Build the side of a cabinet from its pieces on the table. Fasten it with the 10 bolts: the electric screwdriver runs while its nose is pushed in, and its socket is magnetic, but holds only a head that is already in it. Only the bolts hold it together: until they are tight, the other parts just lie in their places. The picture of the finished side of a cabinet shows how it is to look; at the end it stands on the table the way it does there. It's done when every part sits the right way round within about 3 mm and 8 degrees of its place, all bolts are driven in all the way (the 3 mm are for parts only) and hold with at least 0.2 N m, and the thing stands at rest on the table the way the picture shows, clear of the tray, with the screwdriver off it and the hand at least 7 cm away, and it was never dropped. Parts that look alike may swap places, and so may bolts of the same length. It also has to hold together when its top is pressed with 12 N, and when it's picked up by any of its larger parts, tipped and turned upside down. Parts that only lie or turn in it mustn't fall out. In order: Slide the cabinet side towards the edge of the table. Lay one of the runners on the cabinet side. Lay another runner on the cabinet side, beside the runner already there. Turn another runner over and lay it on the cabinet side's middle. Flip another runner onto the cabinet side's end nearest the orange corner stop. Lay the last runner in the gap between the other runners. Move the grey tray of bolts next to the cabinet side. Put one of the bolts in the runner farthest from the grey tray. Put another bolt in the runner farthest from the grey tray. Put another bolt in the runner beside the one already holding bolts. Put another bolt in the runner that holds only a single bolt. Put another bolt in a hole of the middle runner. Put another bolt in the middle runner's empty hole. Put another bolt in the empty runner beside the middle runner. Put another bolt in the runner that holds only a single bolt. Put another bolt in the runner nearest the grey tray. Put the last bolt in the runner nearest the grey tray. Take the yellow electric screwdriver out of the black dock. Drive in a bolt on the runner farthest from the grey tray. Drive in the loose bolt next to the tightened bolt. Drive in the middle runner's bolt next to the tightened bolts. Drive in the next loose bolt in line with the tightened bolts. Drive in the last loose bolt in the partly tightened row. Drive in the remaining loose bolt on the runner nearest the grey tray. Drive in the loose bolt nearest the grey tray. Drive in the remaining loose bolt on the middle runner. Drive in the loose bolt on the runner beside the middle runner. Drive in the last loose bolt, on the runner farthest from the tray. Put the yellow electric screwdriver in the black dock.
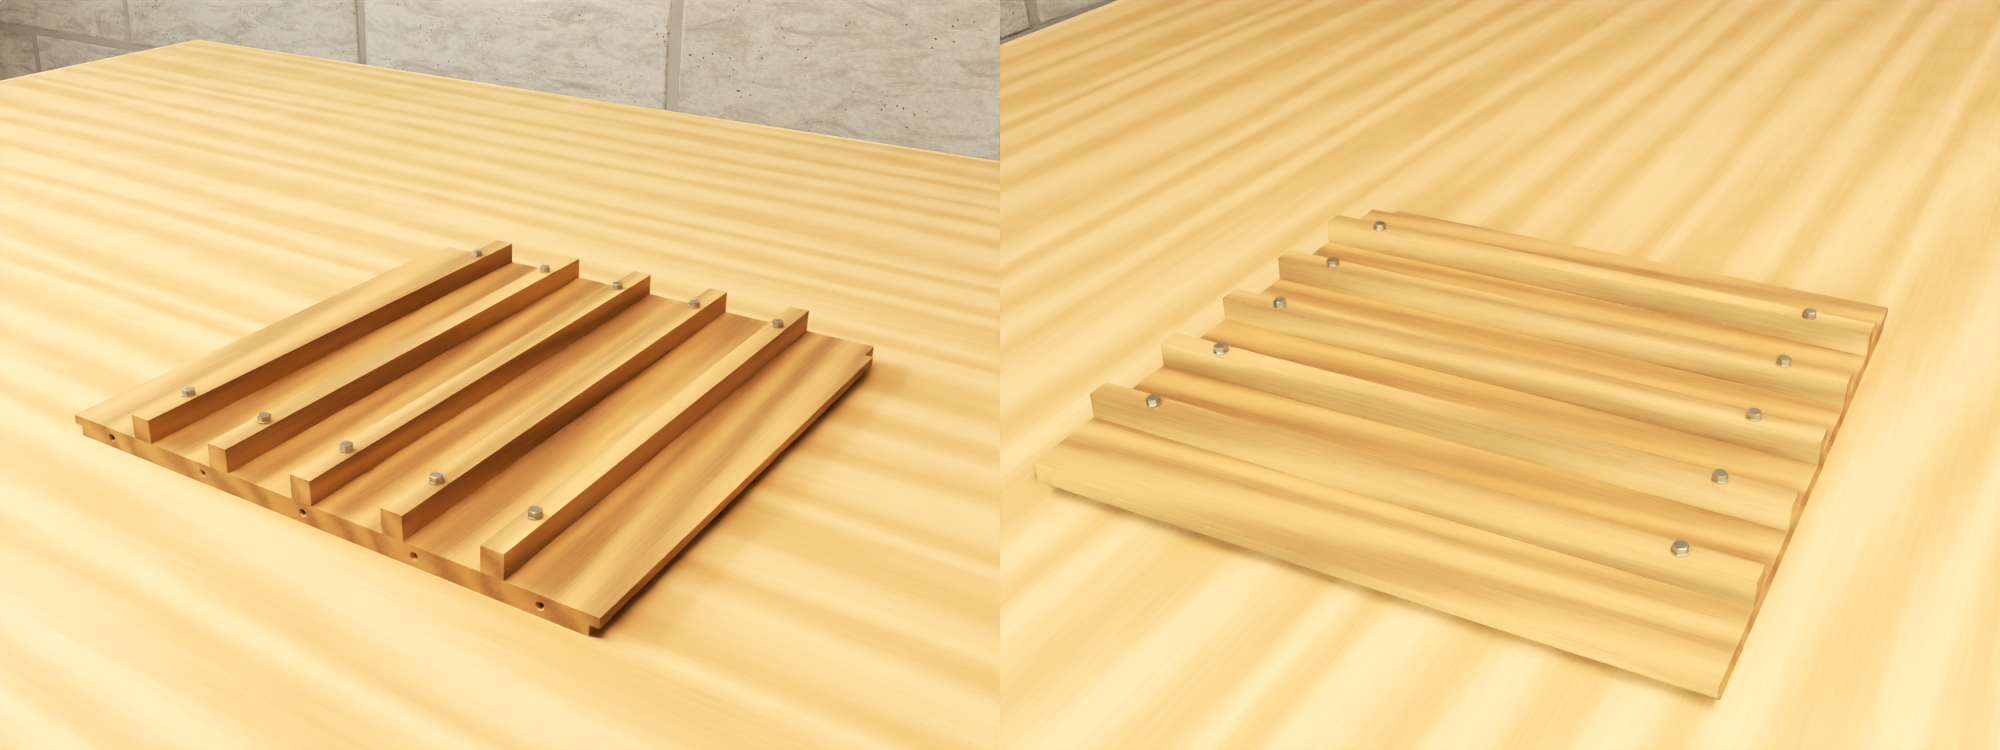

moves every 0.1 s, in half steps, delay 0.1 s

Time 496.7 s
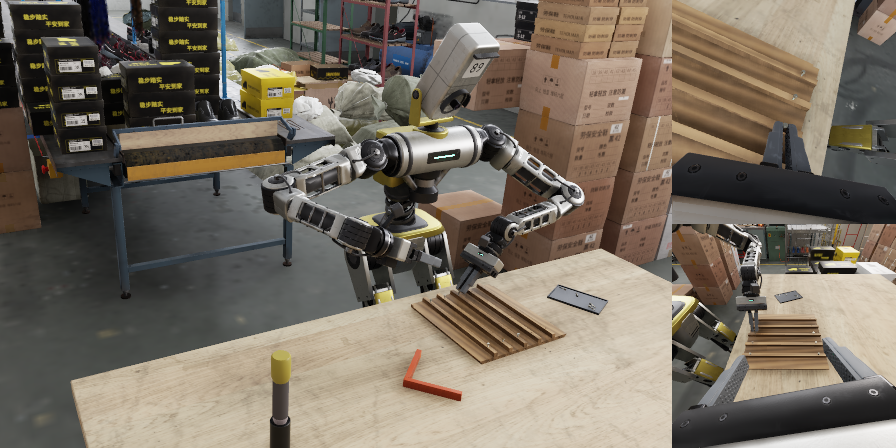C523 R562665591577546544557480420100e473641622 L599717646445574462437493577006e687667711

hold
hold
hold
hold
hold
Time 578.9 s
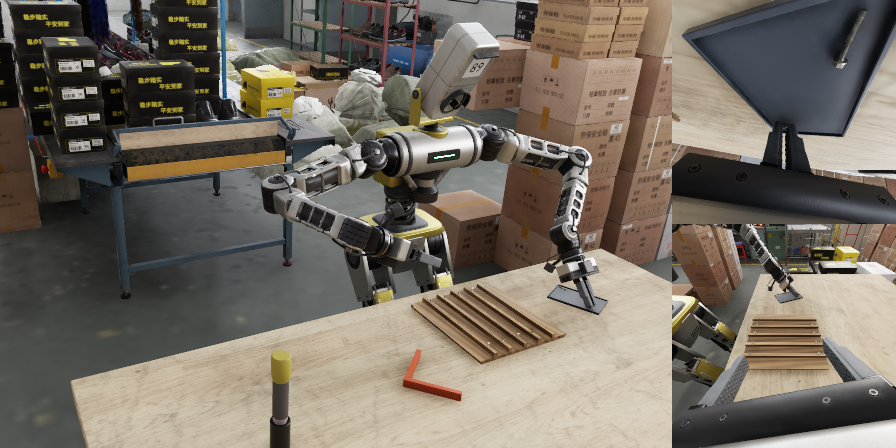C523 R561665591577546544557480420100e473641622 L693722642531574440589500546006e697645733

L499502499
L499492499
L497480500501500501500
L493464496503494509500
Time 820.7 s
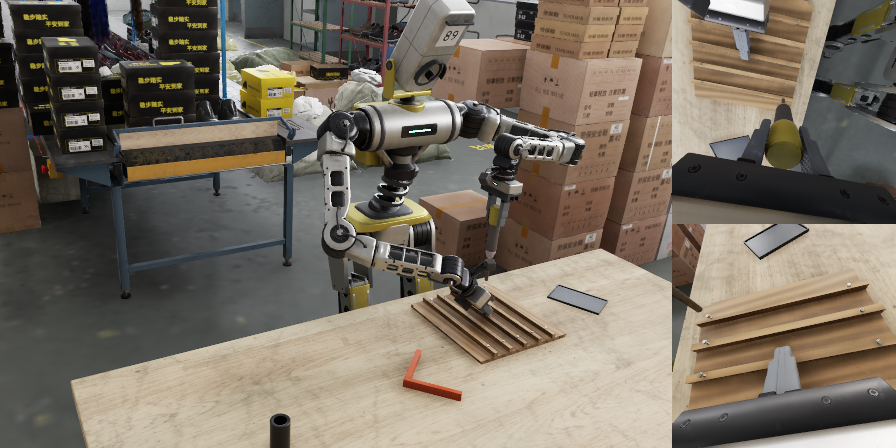C523 R615717621561571534549500413000e511665612 L620668657497600498454500589036e677626702

hold
hold
hold
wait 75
L501502499
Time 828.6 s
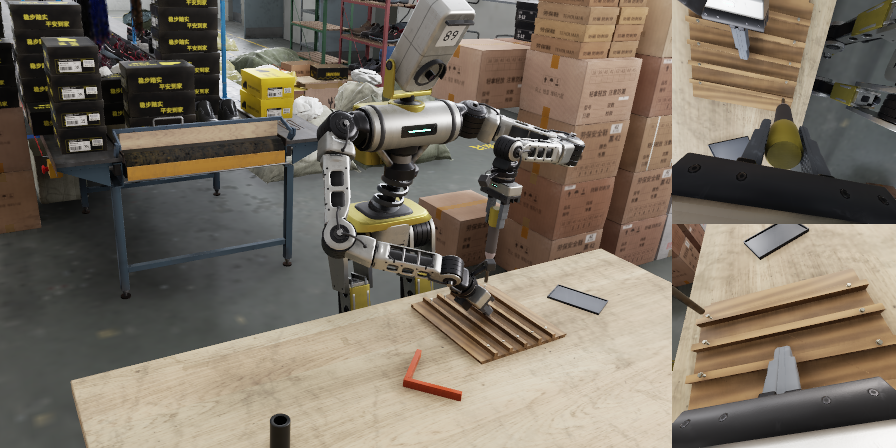C523 R615717621561571534549500413000e511665612 L619669657497600499454500589036e677626702

L501506499
L501506499
L500506500
L500506500
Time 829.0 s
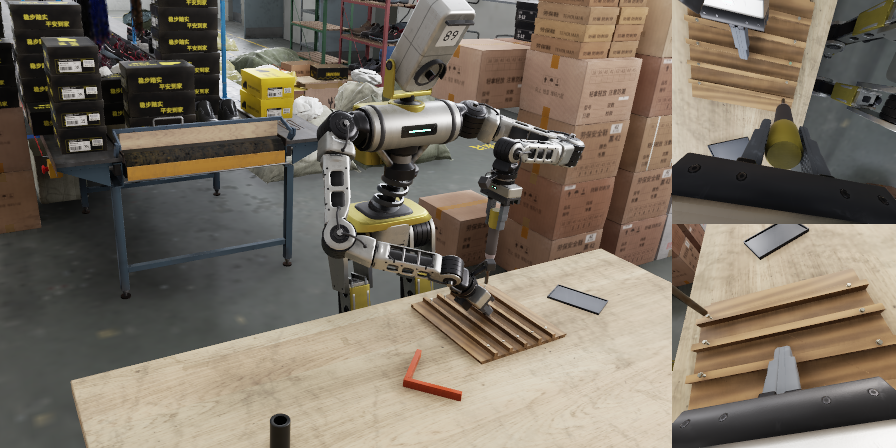C523 R615717621561571534549500413000e511665612 L620671657497600499454500589036e677627703

L500506500
L500504497
L501506499
L500508500
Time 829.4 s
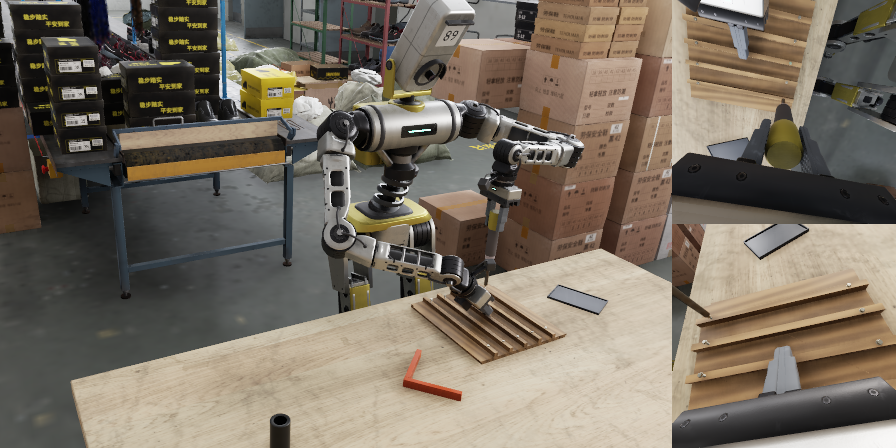C523 R615717621561571534549500413000e511665612 L620672657497600499454500589036e677627703

L500508500
L500508500
hold
L501506499
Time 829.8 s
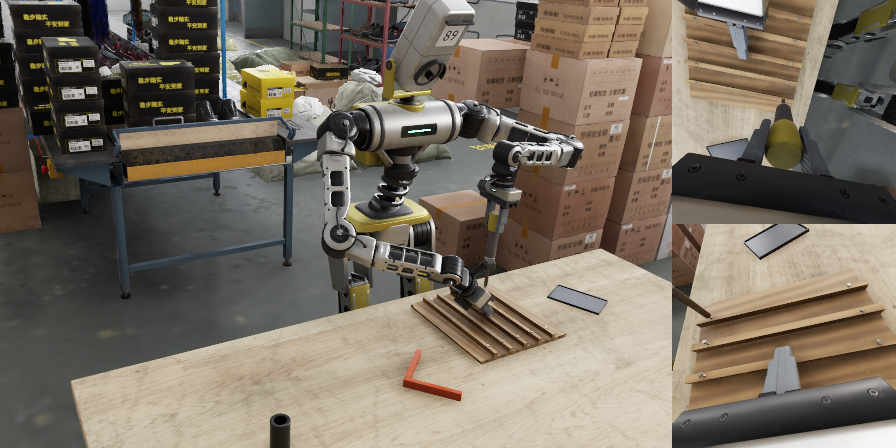C523 R615717621561571534549500413000e511665612 L619673657497600498454500589036e676628703

L501508499
L500508500
L500508500
L500508500
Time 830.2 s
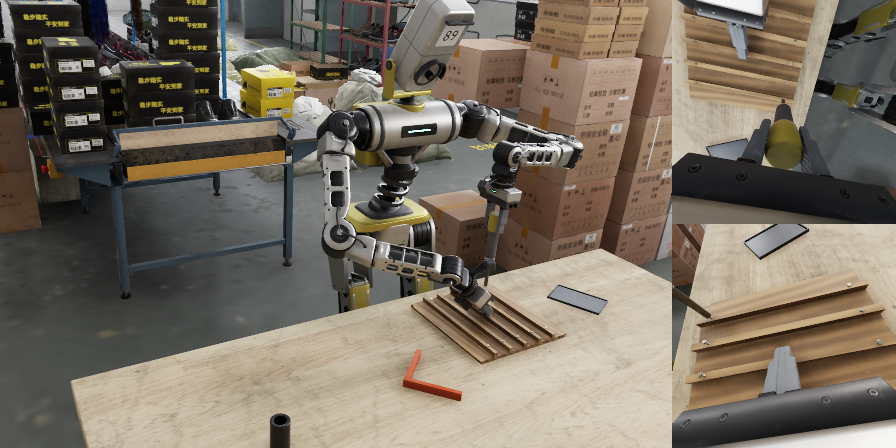C523 R615717621561571534549500413000e511665612 L619673657497600499454500589036e676628703

L500508500
L500510500
hold
hold
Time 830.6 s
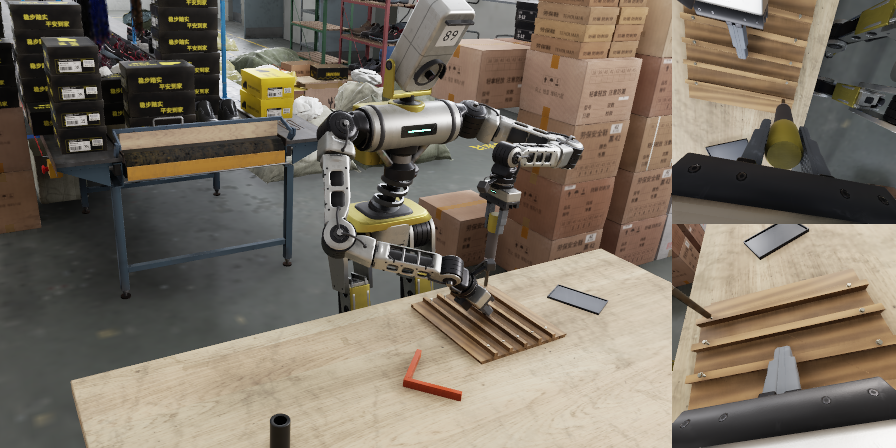C523 R615717621561571534549500413000e511665612 L619673657497600499454500589036e676628703

hold
L501510499
hold
hold
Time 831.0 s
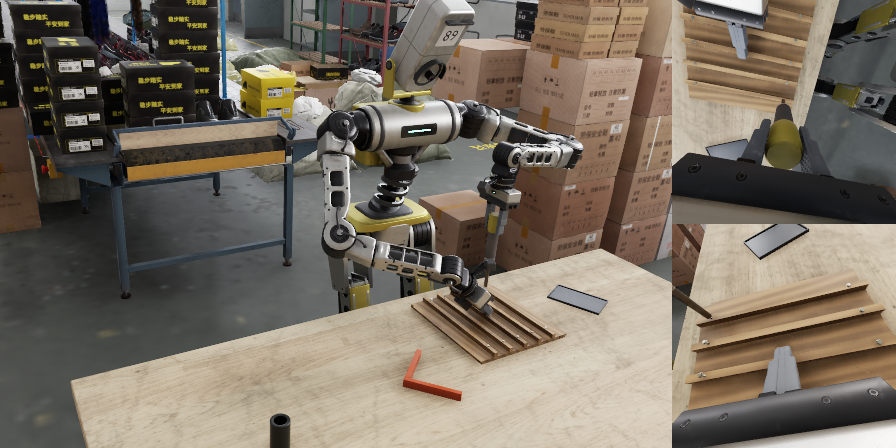C523 R615717621561571534549499413000e511665612 L619674657497600499454500589036e676628703

L501510501
hold
L500510500
L500512500
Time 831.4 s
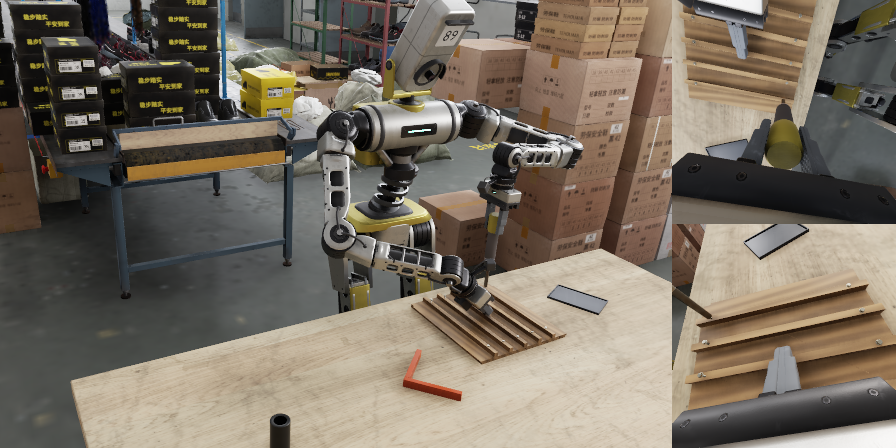C523 R615717621561571534549499413000e511665612 L620674657497600498454500589036e676628703

hold
hold
hold
hold
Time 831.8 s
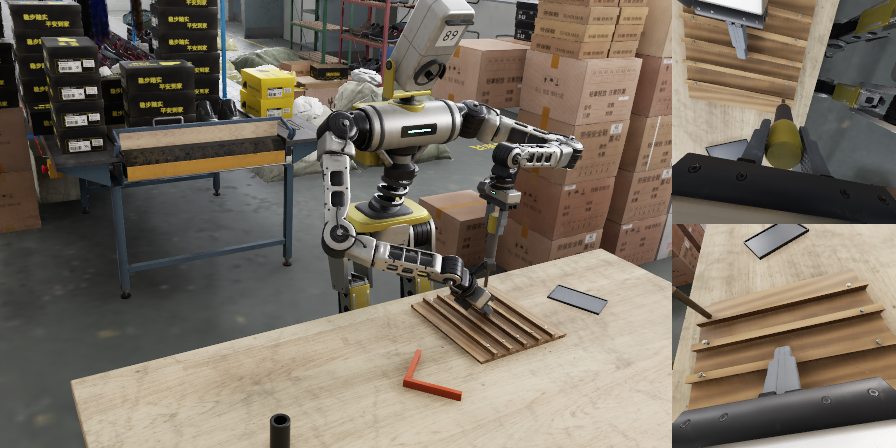C523 R615717621561571534549499413000e511665612 L619674657497600499454500589036e676628703

hold
hold
hold
hold
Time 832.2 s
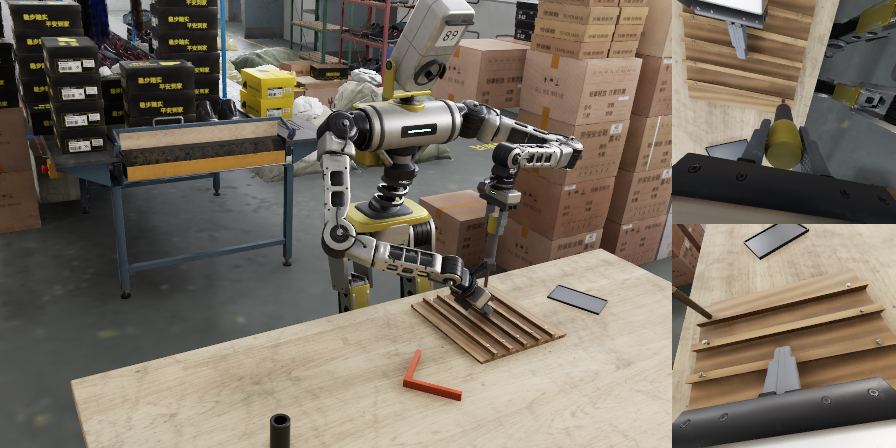C523 R615717621561571534549499413000e511665612 L619674657497600499454500589036e676628703

L500510500
L500512500
hold
hold
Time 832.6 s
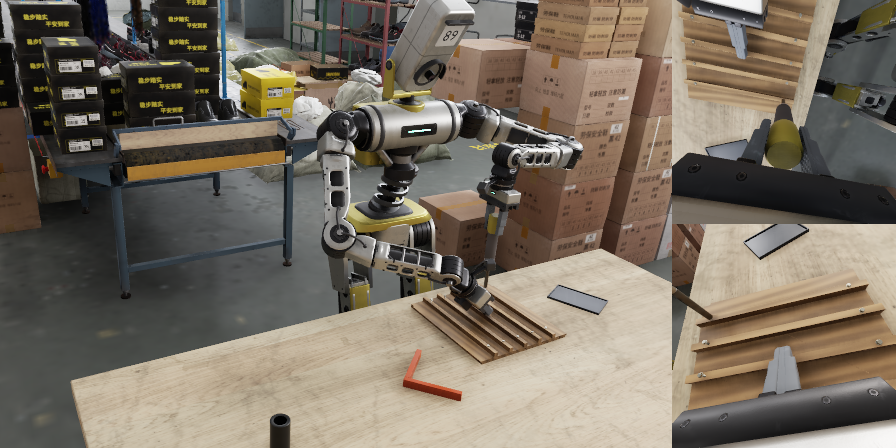C523 R615717621561571534549499413000e511665612 L619674657497600499454500589036e676628703

hold
hold
hold
hold
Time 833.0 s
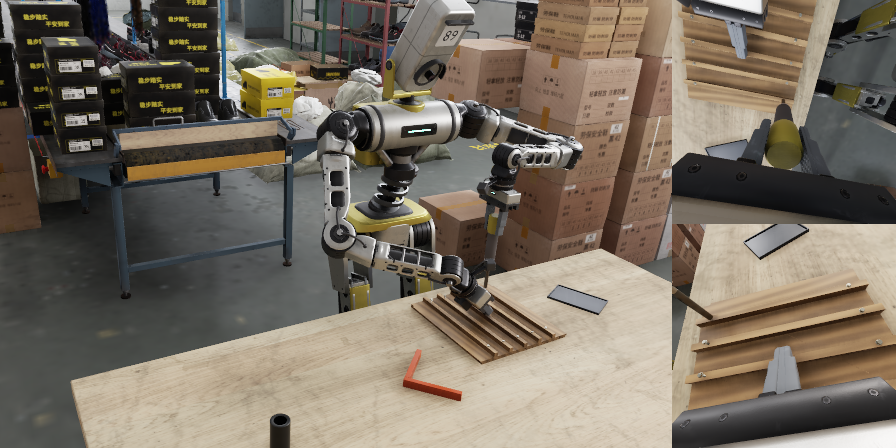C523 R615717621561571534549499413000e511665612 L619674657497600499454500589036e676628703

hold
L503512500
hold
hold
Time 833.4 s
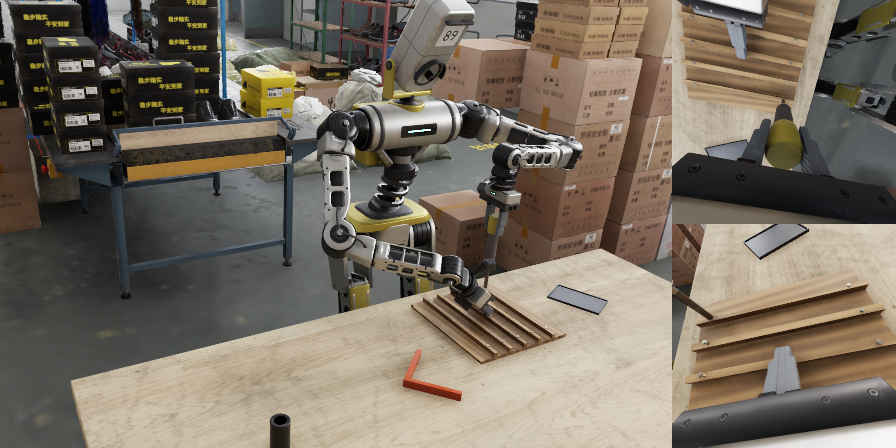C523 R615717621561571534549499413000e511665612 L620675657497600499454500589036e676628703

L500510500
hold
L500512500
hold
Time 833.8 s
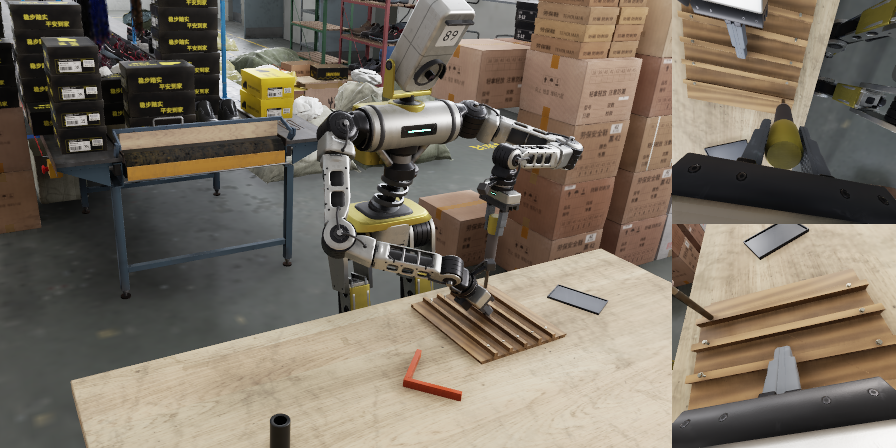C523 R615717621561571534549499413000e511665612 L619675657497600499454500589036e676629703

hold
hold
hold
hold
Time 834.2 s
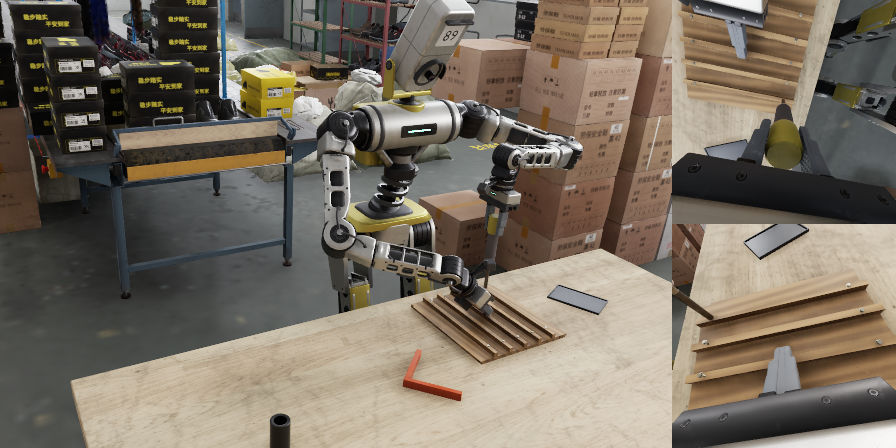C523 R615717621561571534549499413000e511665612 L619675657497600499454500589036e676629703

L500510500
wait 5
Le479576512
hold
hold
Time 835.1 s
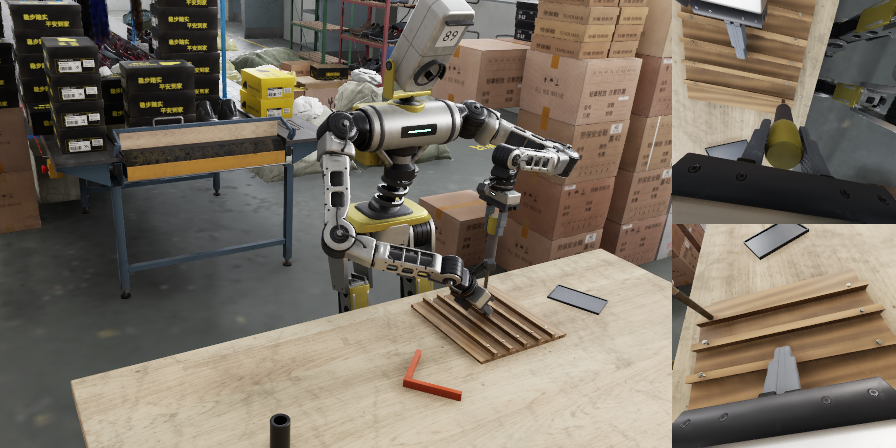C523 R615717621561571534549499413000e511665612 L619675657497600499454500589036e675635703

L501508499
L500502500
L500494500
L500484500e510478496
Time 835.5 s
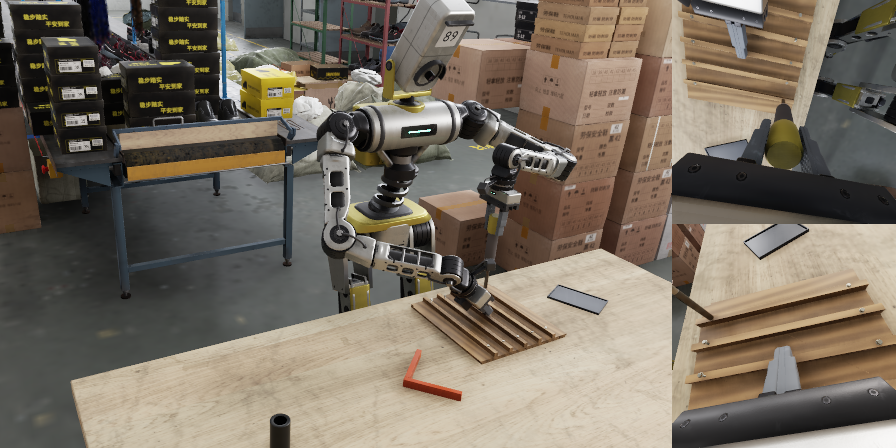C523 R615717621561571534549500413000e511665612 L619674657497600499454500589036e674638704

L500476500
L497468500e509472489
L490472496e506470480
L480478488e502472468
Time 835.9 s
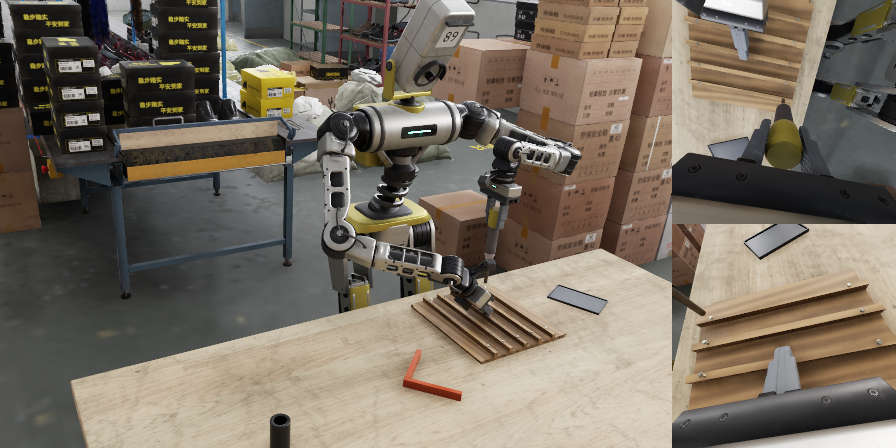C523 R615717621561571534549500413000e511665612 L619669657497600499454500589036e675633702

L471484481e497476453
L462488475
L464492479e486492447
L473494484e491488464
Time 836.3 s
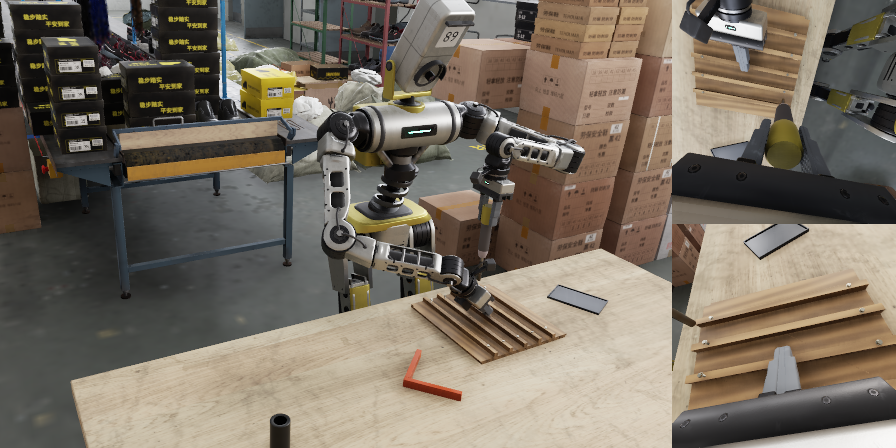C523 R615717621561571534549500413000e511665612 L612666653497600499454500589036e674628692

L485496490499500501500
hold
hold
hold
hold
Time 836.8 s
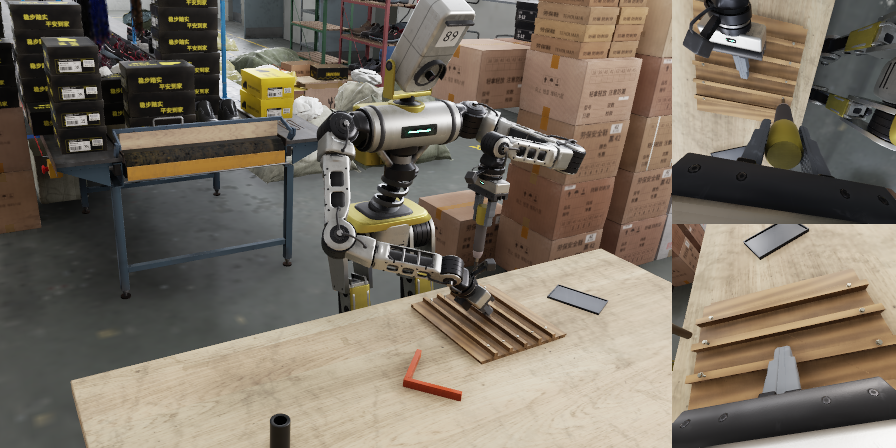C523 R615717621561571534549500413000e511665612 L609666651497600498454500589036e672627687

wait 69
L500502497
L500506497
L501508499
L501508499
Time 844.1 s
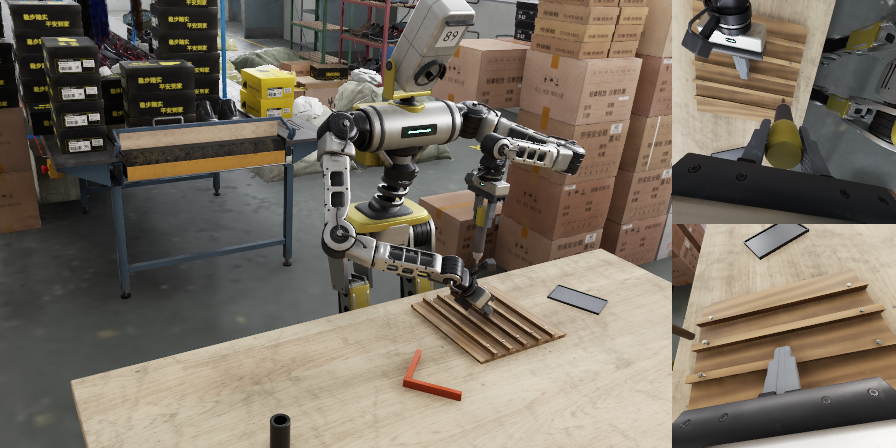C523 R615717621561571534549500413000e511665612 L609667651497600498454500589036e672627687

L500508500
L500508500
L500506500
L501504499
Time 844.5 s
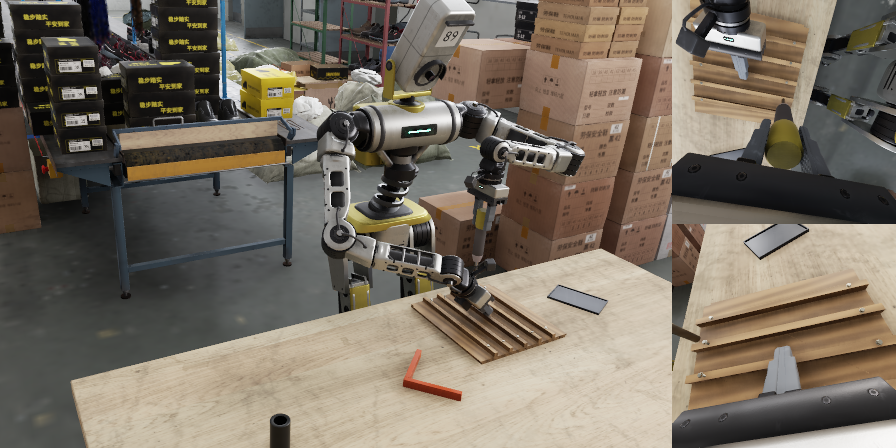C523 R615717621561571534549500413000e511665612 L609669651497600498454500589036e672629688

L501504499
L500504500
L500506500
L500506500
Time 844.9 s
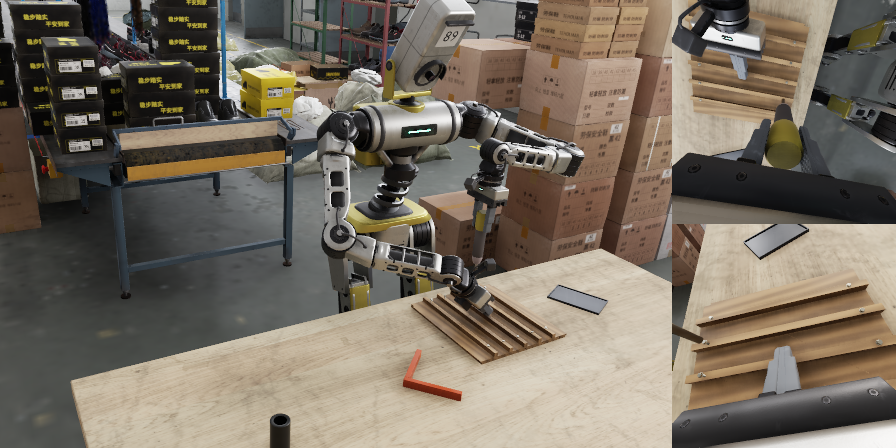C523 R615717621561571534549500413000e511665612 L609671651497600498454500589036e672629688

L501506499
L501504499
L500504500
L500506500
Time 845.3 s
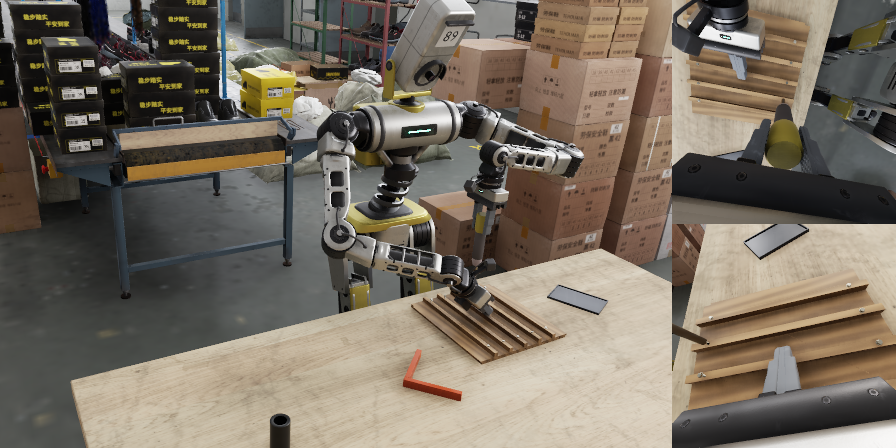C523 R615717621561571534549500413000e511665612 L609672651497600498454500589036e672630688

L500508500
L501508499
L501508499
hold
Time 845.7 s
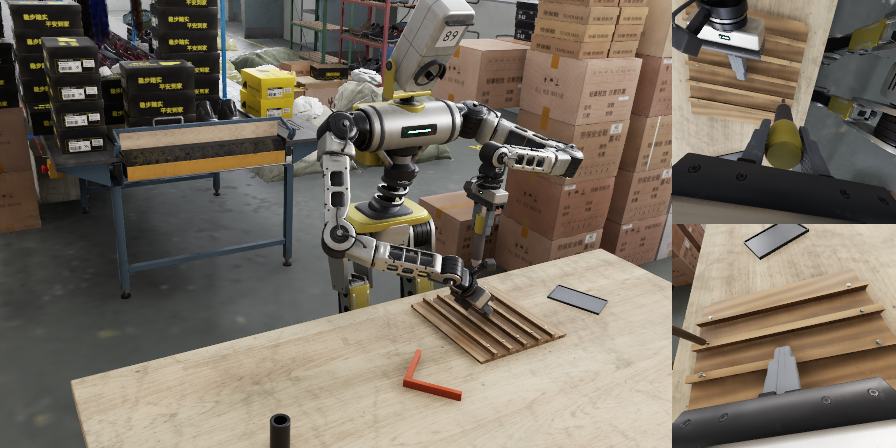C523 R615717621561571534549499413000e511665612 L609672651496600498454500589036e672630689

L503508500
L500508500
hold
L501508499
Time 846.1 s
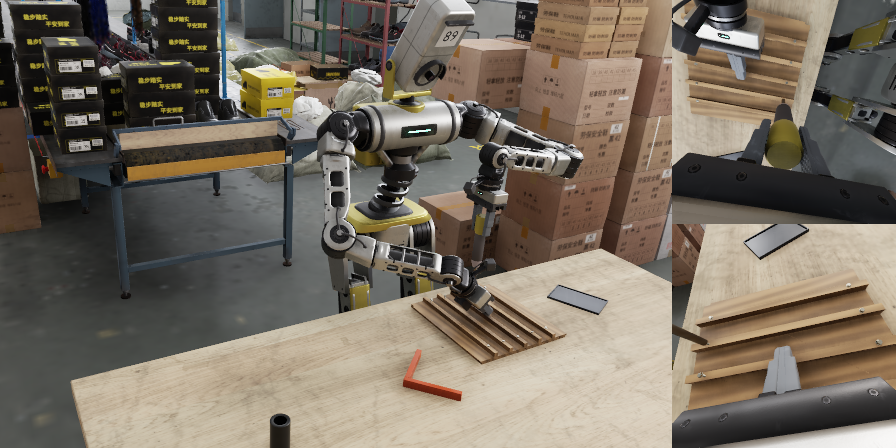C523 R615717621561571534549499413000e511665612 L609673651497600498454500589036e672631689

hold
L501508499
L500508500
L500508500
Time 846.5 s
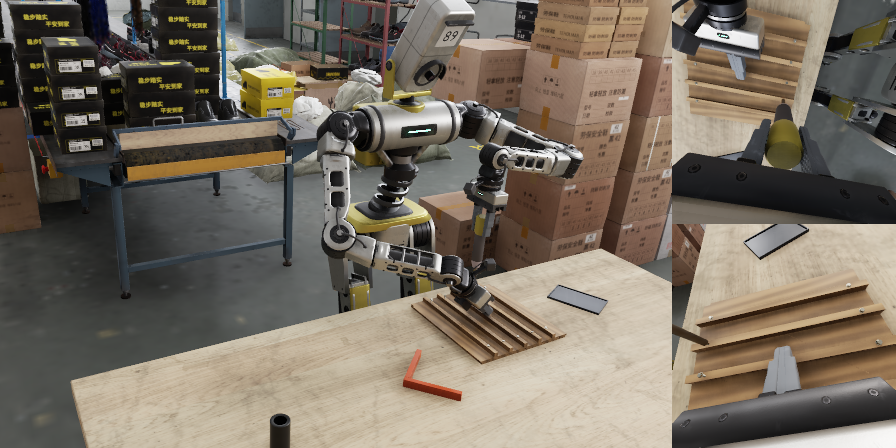C523 R615717621561571534549499413000e511665612 L609673651497600498454500589036e672631689

L500508500
L501510499
hold
hold
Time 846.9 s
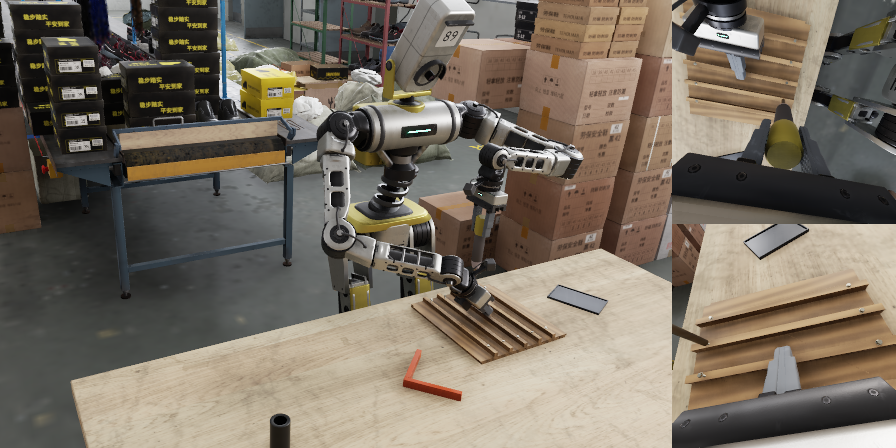C523 R615717621561571534549499413000e511665612 L609674651497600498454500589036e672631689

hold
L500510500
hold
hold
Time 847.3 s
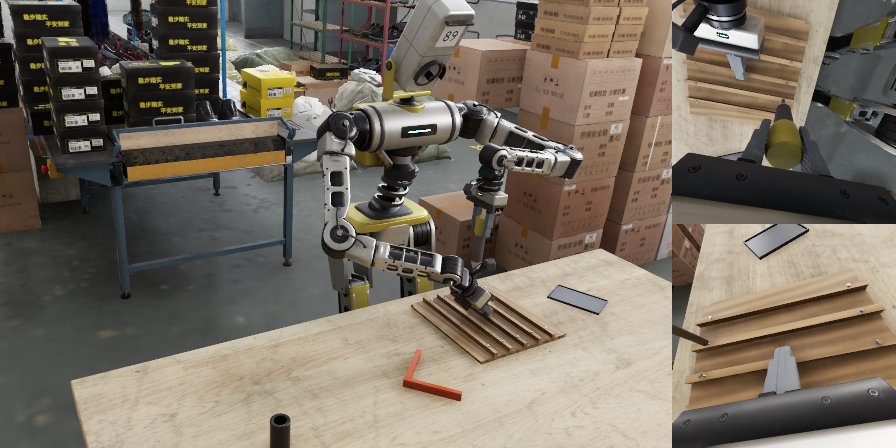C523 R615717621561571534549499413000e511665612 L609674651497600498454500589036e672631689

hold
L501510499
hold
hold
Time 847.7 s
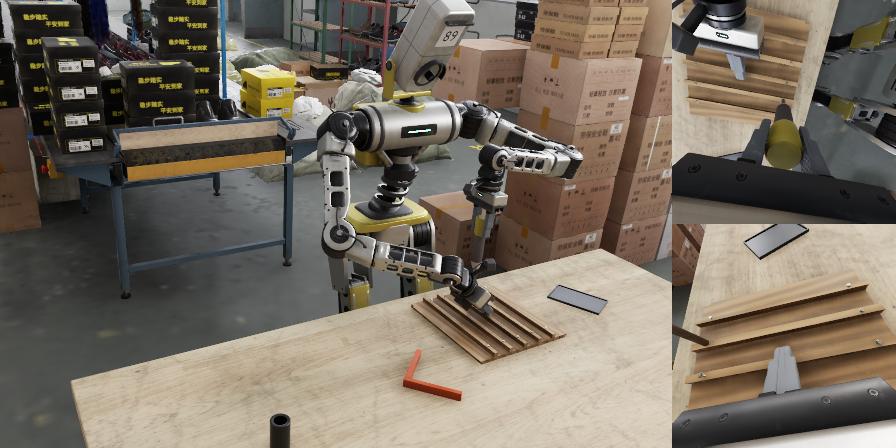C523 R615717621561571534549499413000e511665612 L609674651497600499454500589036e672631689

hold
hold
L501510501
hold
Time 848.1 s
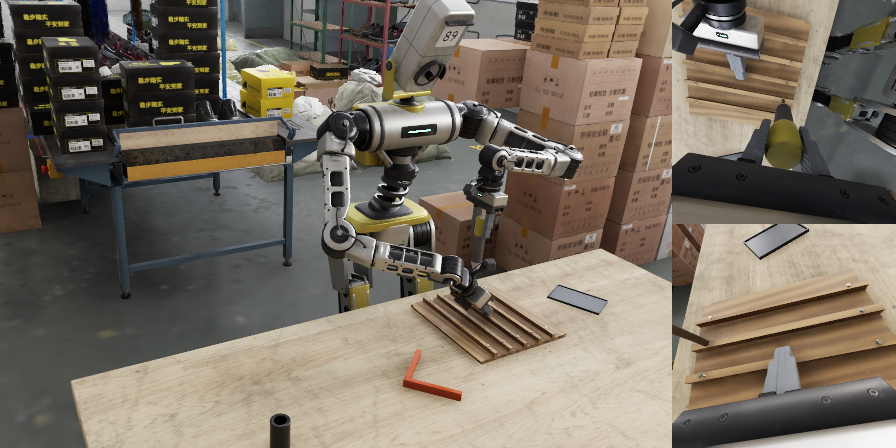C523 R615717621561571534549499413000e511665612 L609674651497600499454500589036e672631689

L501510499
L501510499
hold
hold
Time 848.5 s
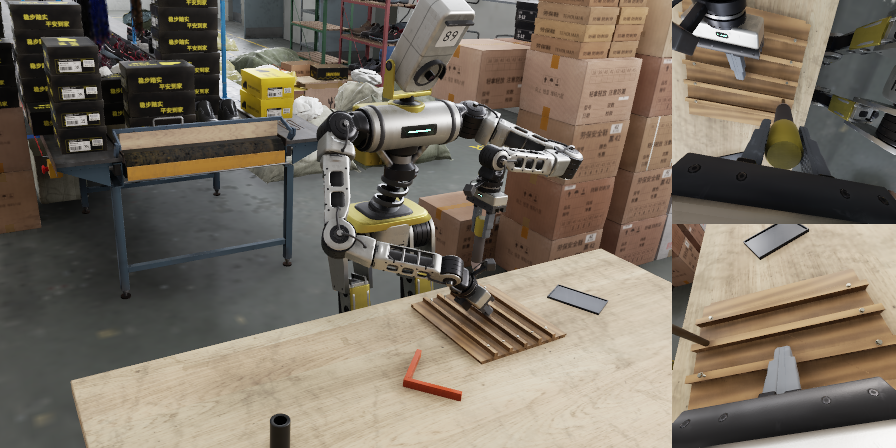C523 R615717621561571534549499413000e511665612 L609674651497600498454500589036e672631689

hold
L501510499
hold
L500510500
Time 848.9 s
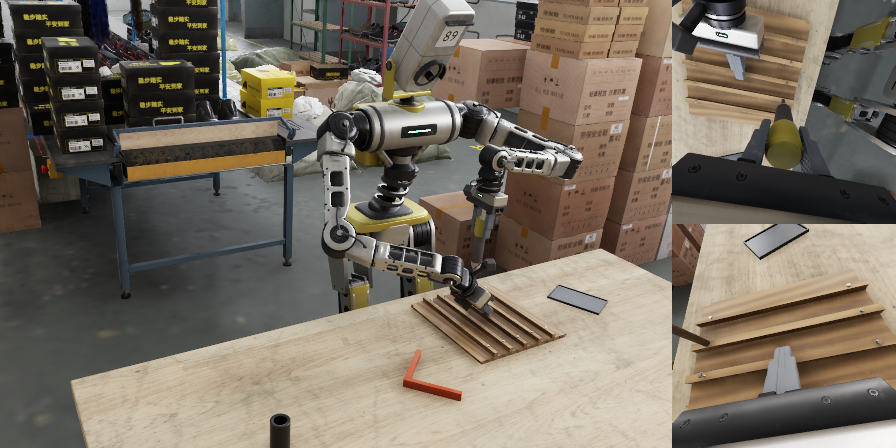C523 R615717621561571534549499413000e511665612 L609674651497600499454500589036e672631689

hold
hold
L501510499
hold
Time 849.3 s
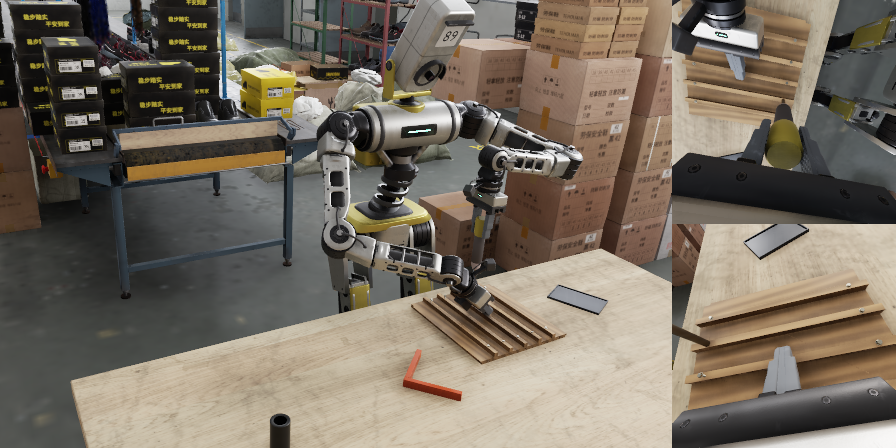C523 R615717621561571534549499413000e511665612 L609675651497600498454500589036e672631689

hold
hold
hold
L500510500
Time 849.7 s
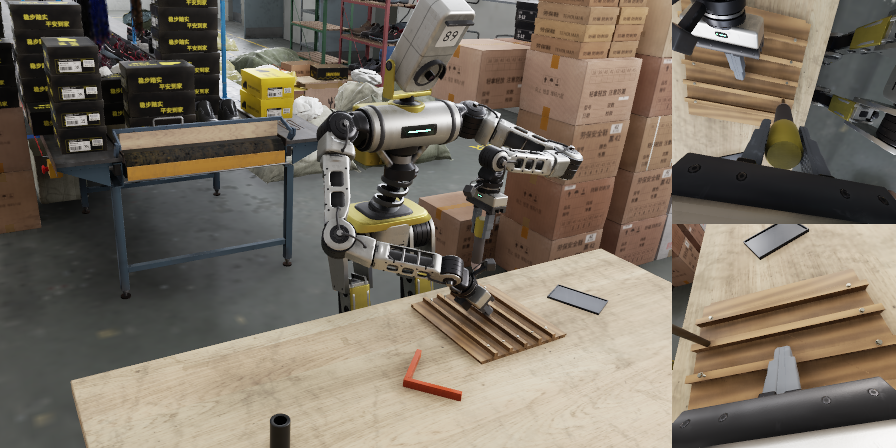C523 R615717621561571534549499413000e511665612 L609675651497600499454500589036e672632689

hold
hold
hold
hold
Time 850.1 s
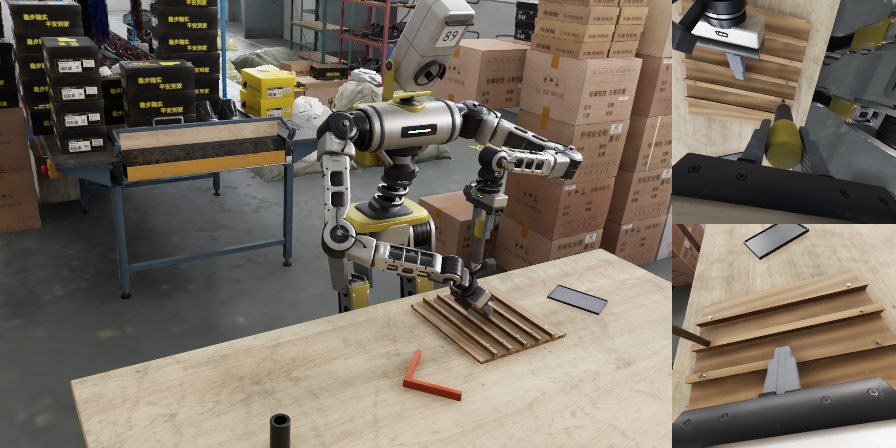C523 R615717621561571534549499413000e511665612 L609675651497600498454500589036e671632689

hold
L501510499
hold
Le483562511
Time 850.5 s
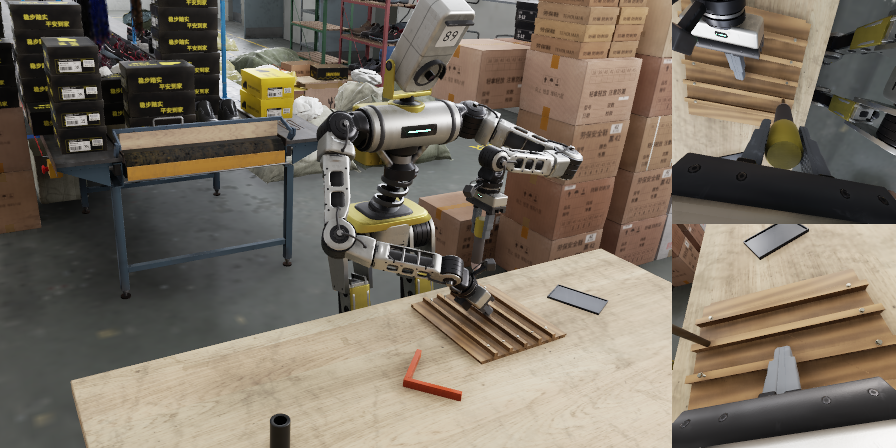C523 R615717621561571534549499413000e511665612 L609675651497600499454500589036e671632689

hold
hold
L501508499
L500504500e504492502
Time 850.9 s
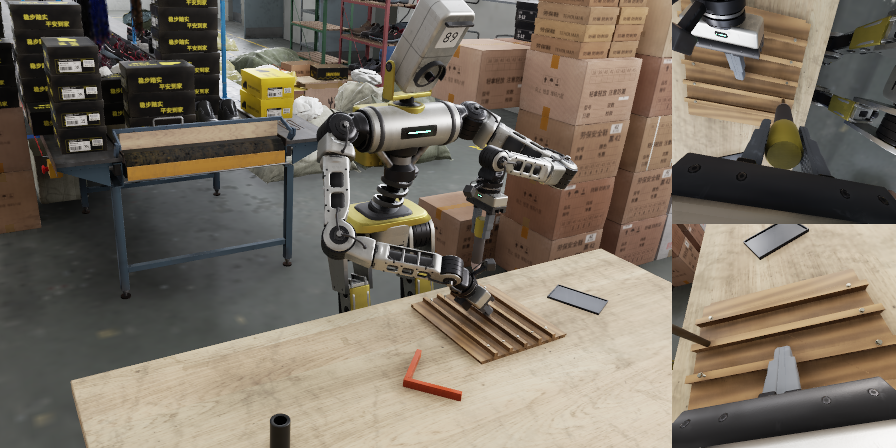C523 R615717621561571534549499413000e511665612 L609675651497600499454500589036e669639690

L500496500e506480497
L500484500e510468493
L500476500e510462490
L499470499e507462487
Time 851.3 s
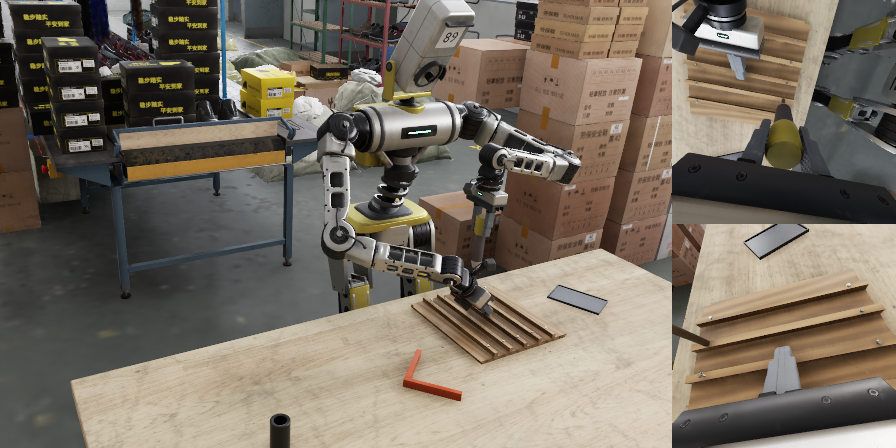C523 R615717621561571534549500413000e511665612 L609673651497600498454500589036e671635689

L493472493
L481478485e494472467
L469486480e485472456
L462492475
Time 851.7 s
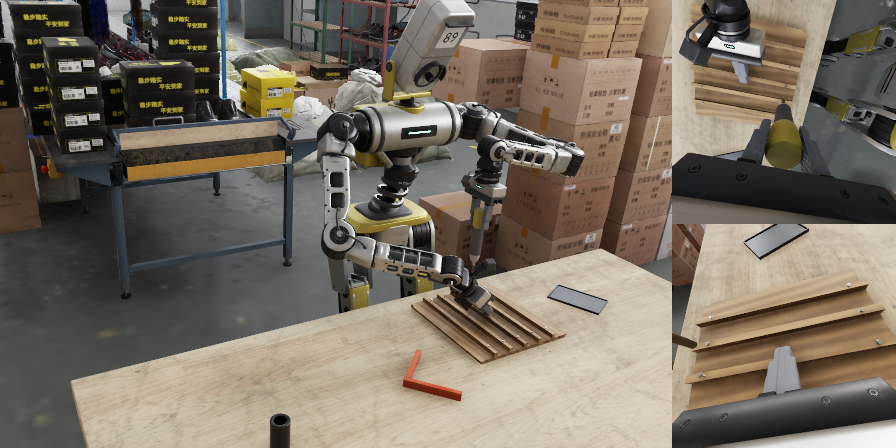C523 R615717621561571534549500413000e511665612 L606668649497600498454500589036e671628684

L464494477
L473494484
L486494491
L494496497
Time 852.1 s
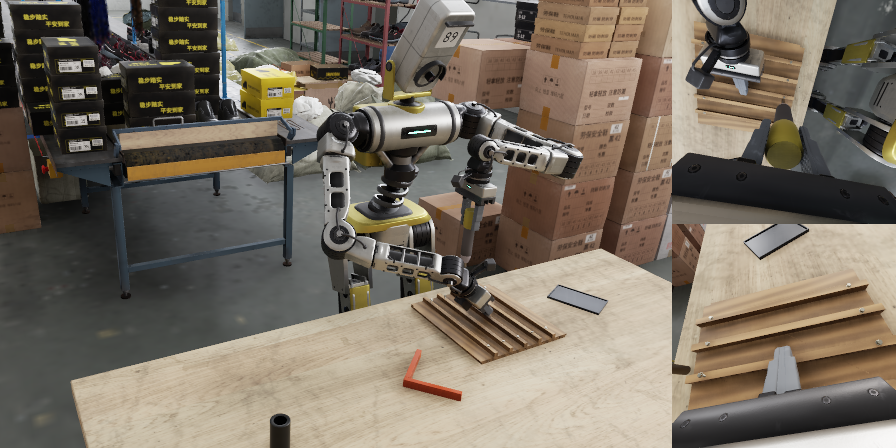C523 R615717621561571534549500413000e511665612 L599666645497600498454500589036e666627675

L499498499
hold
hold
hold
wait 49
